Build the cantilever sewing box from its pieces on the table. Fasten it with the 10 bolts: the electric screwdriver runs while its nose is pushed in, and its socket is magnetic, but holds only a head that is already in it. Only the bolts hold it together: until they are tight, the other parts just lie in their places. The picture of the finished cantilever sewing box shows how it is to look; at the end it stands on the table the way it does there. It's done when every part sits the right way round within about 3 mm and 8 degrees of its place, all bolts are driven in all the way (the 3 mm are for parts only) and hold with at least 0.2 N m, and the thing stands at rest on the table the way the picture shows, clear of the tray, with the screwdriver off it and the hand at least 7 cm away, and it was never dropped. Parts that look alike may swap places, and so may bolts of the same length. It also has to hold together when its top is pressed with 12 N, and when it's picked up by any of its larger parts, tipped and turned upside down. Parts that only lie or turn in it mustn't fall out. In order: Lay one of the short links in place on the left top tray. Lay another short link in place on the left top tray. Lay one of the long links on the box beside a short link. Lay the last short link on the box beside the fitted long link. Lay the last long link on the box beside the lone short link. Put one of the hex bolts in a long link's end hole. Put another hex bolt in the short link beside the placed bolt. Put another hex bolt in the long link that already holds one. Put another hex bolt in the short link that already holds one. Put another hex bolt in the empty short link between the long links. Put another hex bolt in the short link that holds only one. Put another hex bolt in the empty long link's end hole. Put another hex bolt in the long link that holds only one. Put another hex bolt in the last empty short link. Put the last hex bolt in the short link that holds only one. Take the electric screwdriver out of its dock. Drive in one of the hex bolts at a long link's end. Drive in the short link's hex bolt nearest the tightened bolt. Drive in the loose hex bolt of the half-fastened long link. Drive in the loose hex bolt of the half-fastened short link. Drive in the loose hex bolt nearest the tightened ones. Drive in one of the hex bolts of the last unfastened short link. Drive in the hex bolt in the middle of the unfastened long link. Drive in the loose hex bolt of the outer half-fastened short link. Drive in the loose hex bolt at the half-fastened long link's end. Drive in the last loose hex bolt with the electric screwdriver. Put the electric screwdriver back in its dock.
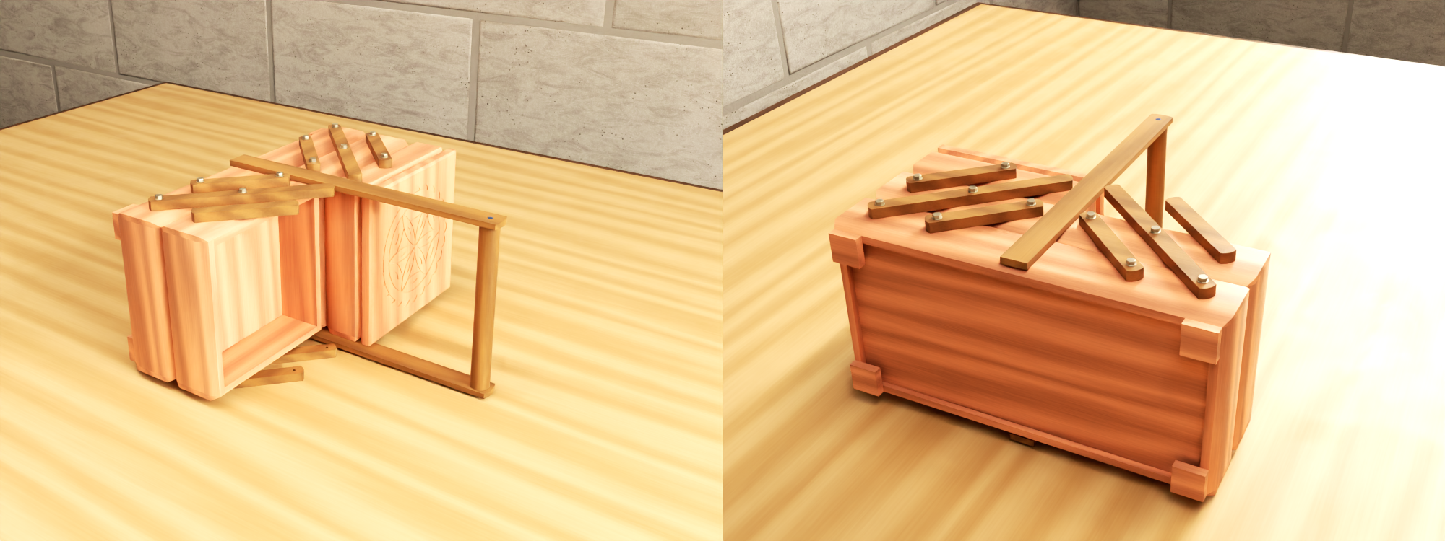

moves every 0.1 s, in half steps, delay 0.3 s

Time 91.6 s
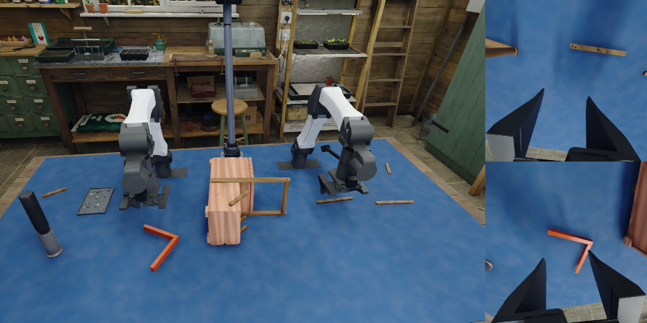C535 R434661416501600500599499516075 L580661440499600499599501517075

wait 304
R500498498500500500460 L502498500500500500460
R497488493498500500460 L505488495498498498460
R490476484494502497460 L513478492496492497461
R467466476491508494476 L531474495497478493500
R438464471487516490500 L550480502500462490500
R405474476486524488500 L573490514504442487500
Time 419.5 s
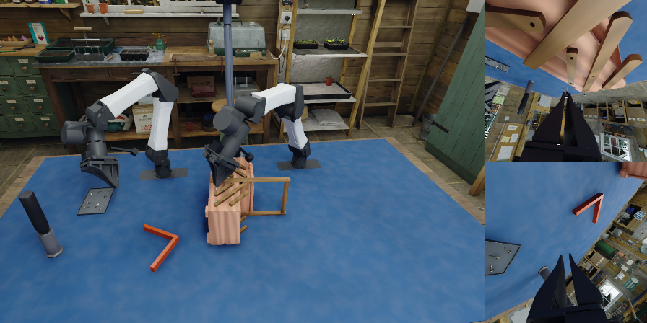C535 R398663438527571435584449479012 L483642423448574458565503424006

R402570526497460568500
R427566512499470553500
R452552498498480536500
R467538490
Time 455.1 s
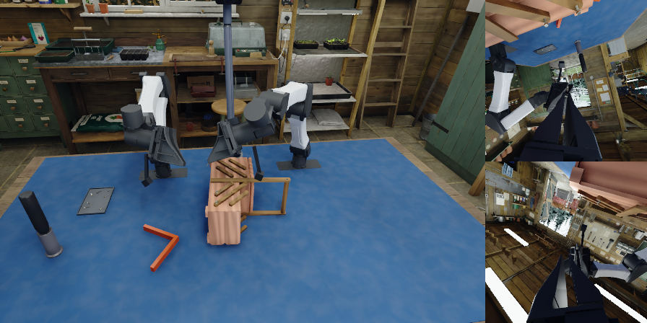C535 R461625416591502459534552578011 L479620422408539497487461409006

R362588465561582486500 L561558502553422464500
R360592477559582485500 L562554504548420465500
R356594488557584485500 L560550506542422468500
R356596502557584485500 L558550508535428473500
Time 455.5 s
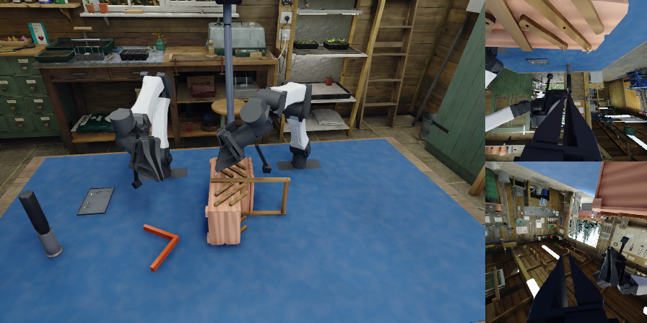C535 R445633407574511433561532573011 L484627422418555483510484402006

R357594519555586485500 L544550501526444480500
R359592533553586485500 L531542497514460488500
R358590547551588484500 L517530493
R358588560551588484500 L507520493
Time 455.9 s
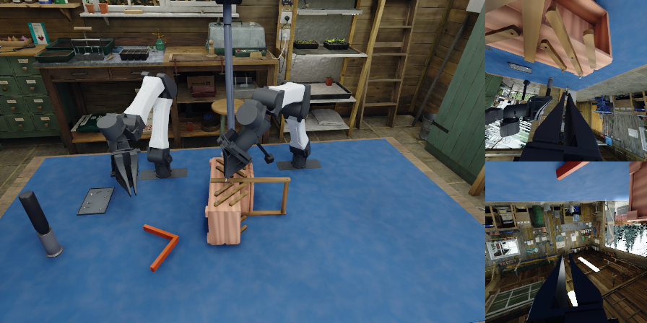C535 R427643404549524416583514553011 L490632422433568472537498407006

R360586572549590486500 L497508491
R367584583549590486500 L493504493
R375580595547590487500 L491502494
R381576608546590489500 L491500494
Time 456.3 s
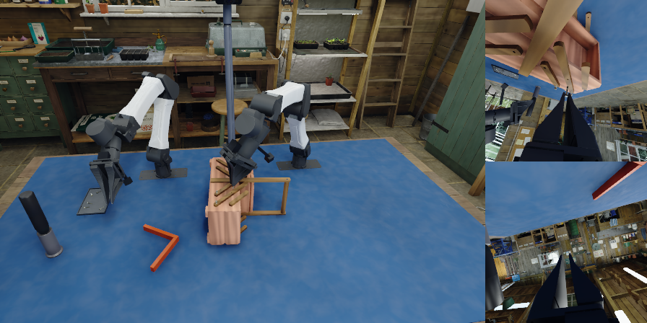C535 R404655408513544411599498513011 L495641423444577468554504416006

R389570619544590491500 L493498495
R396566625544588493500
R410564625541584495500
R424564615537574496500
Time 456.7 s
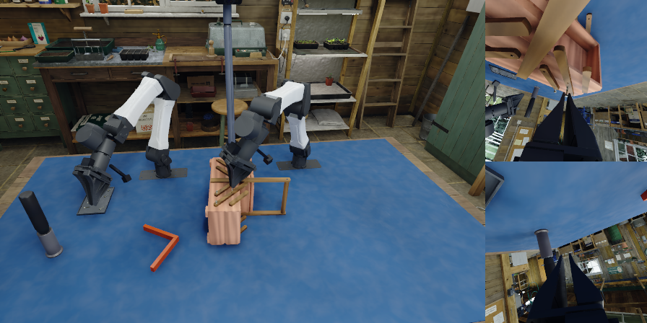C535 R386665419481561423595494471011 L494642423445576467555504416006

R443562590528560501500
R457560562518542501500
R472548534510526504500
R478534511
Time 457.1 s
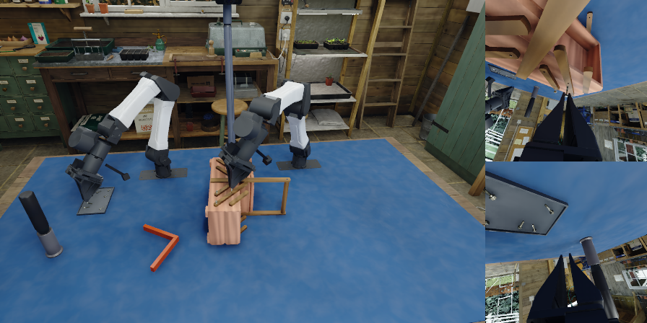C535 R371674435457574448577499436011 L494643423444576466555503417006

R480520497
R483512493
R485508495
R487506496
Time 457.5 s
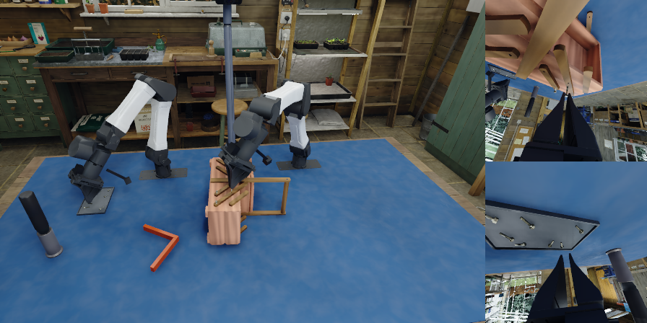C535 R368683443451579463566505425011 L494642423444576466555503417006

hold
hold
hold
hold
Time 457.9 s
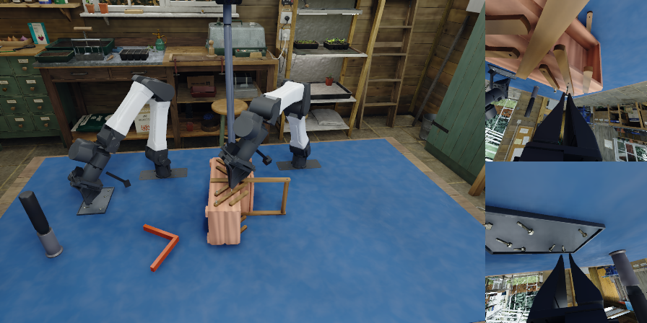C535 R366685443450578464564506424011 L494642423444576466555503417006

hold
hold
hold
hold
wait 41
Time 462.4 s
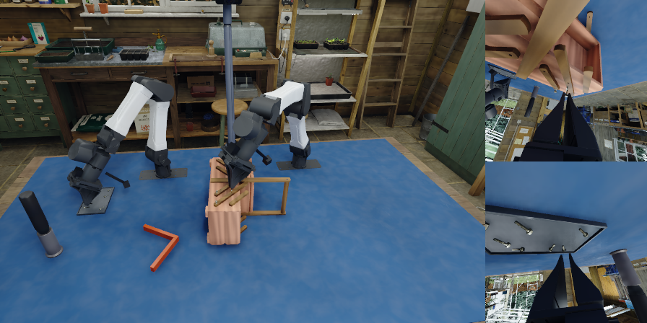C535 R365685443449578463564506423011 L494642423444576466555503417006

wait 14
R496500499500504502500
R498504502500514502500 L501498496
R498508502502522502500 L501500496
R495508503502522502500 L501502496
R493506503 L499502496
R491502503500514502500
L497500493
L499500494
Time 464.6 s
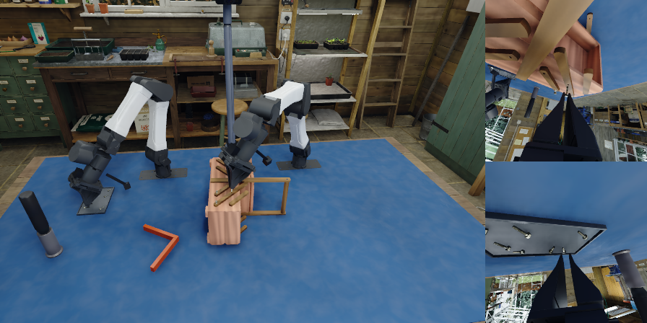C535 R366687443448578466560506420011 L494643423445576466555503417006

L499500496
L499502496
L499502496
hold
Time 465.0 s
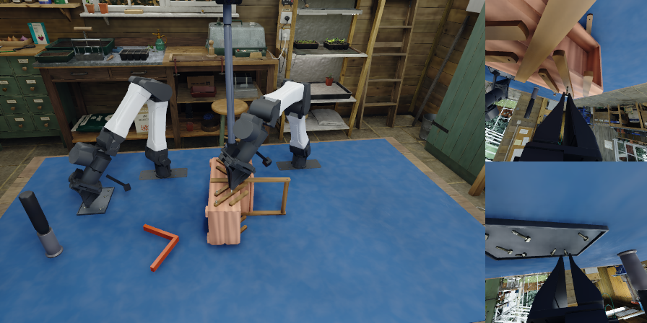C535 R365687443446578469556507418011 L494644423445576466555503417006

hold
hold
hold
hold
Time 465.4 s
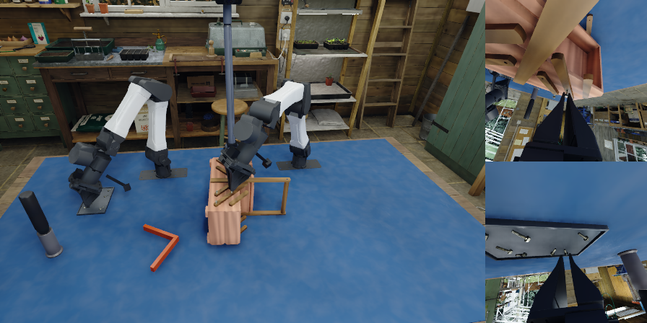C535 R365687443446578469556506417011 L494645423444576466555503417006

hold
hold
hold
hold
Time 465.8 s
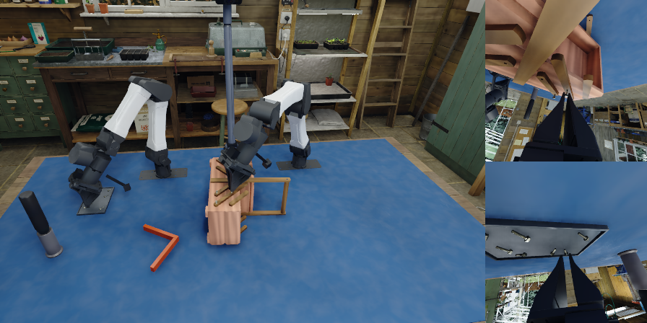C535 R365687443446578469556506417011 L494646423444576466555503417006

hold
hold
hold
hold
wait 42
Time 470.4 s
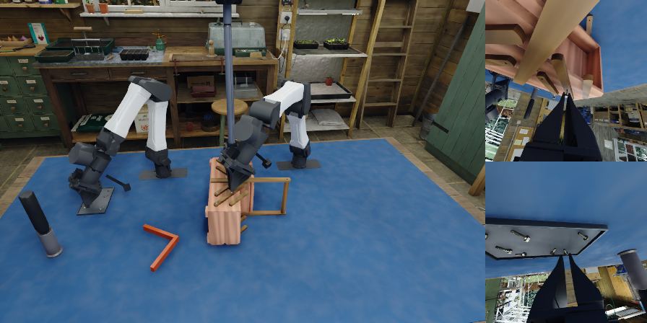C535 R365687443446578469556506417011 L494646423444576466555503417006

hold
R496502501
R495504503 L499492496
R495508503 L499494496
R496512501 L499496496
R494510499 L499498496
R494508497 L499500496498498502515
L499498496498498502507
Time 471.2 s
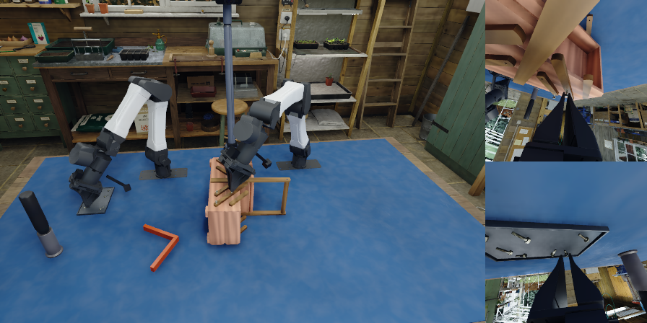C535 R365687443446578470556507417011 L494646423444576466555503417006

R494502497
L499492496
R496502499500500502488 L499490496
R496502499 L500484498
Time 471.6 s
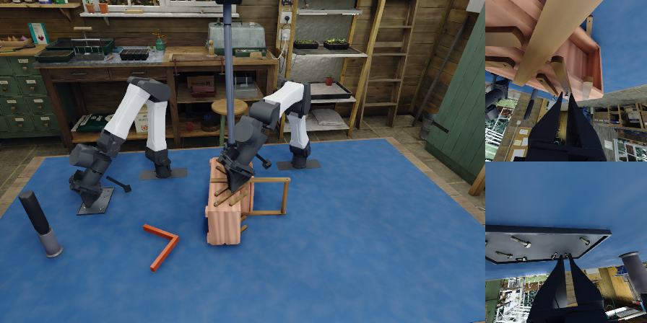C535 R365689444446578470556507417011 L494646423445576466555503417013

L502478498
L506468501
L509464506
R500502502500500500500 L509470510
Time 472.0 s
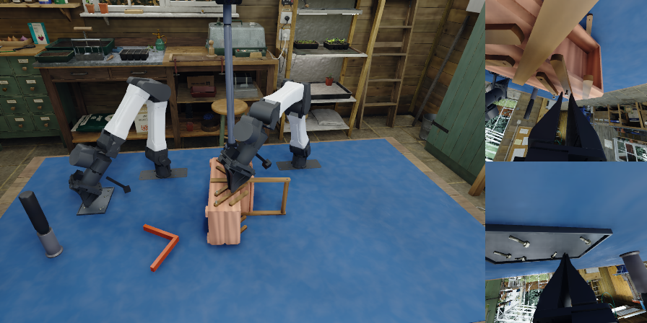C535 R365689443445578470555507417001 L494646422444576466555503417013

hold
hold
hold
hold
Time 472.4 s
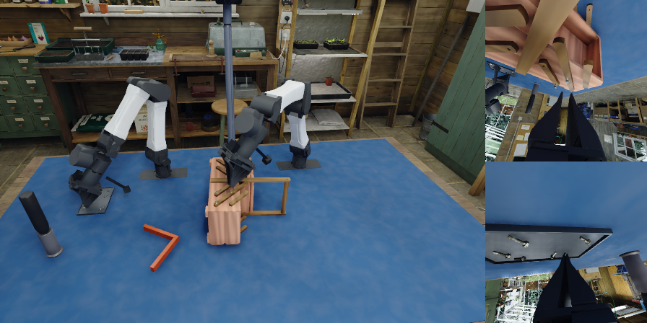C535 R364689443445578469555506417001 L494640422443574464555502417013

hold
hold
hold
hold
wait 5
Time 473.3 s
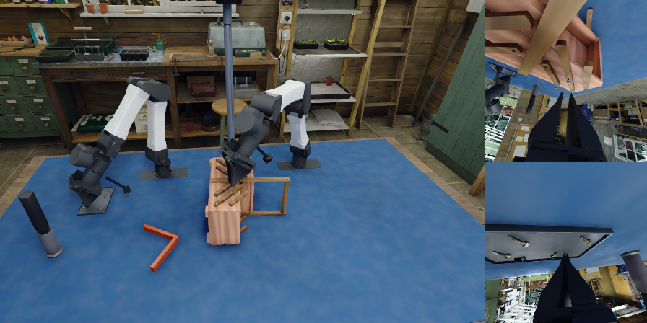C535 R364689443445577469555506417001 L494640423444575465555502417013

hold
hold
hold
hold
hold
hold
hold
hold
hold
hold
hold
hold
hold
hold
L504500503
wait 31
R502492500 L504494503500500500505
R502476498500498500500 L502486502
R508452489498492500500 L497472504498510502500
R516434476494484499500 L493460505493524505497
R533428451490468498500 L488454508486542510500
R552432421484450499500 L484450513477560516500
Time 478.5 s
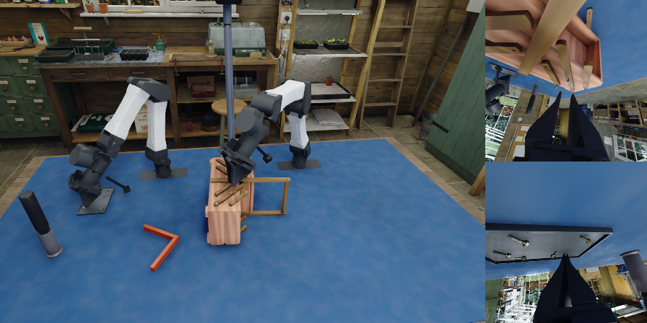C535 R364688443445577469555506417001 L495640423444575464555502417018

R574438397478436500500 L477444516468572521500
R592442386471426501500 L472438520461580526500
R604440384467420503500 L466430521454582531500
R612434385463418504500 L466428519448582534500
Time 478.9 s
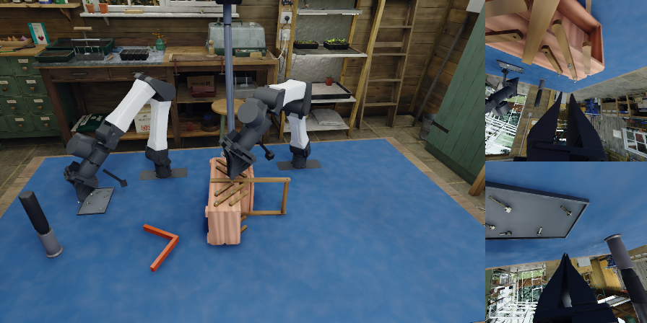C535 R365678438445574461561503421001 L494633422438571465548499412015

R618426388460416508500 L466422521443580537500
R625422395458416509500 L468416523439578540500
R631418404458416511500 L467414525439572540500
R638414415455416513500 L467418525441566541500
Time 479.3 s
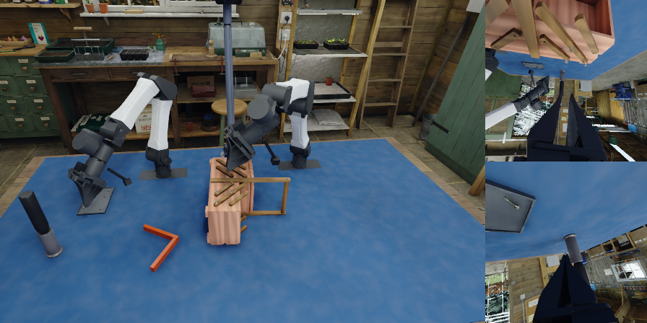C535 R380669421465566434586495449001 L491625424421558480515487402015

R642410426455416513500 L461428526447556538500
R646406439453418513500 L451446528458546532500
R648404454451418514500 L445464523470532523500
R649402468449418514500 L451476514477518516500
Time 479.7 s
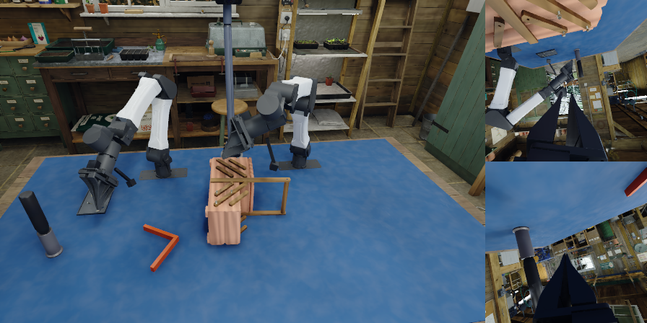C535 R398660408493553415599493487001 L488616426409541495489463408015

R649402482449418514500 L465486502484508510500
R649402494447420514500 L484492489
R649400508445420513500 L495494483
R648400525443420513500 L499498482
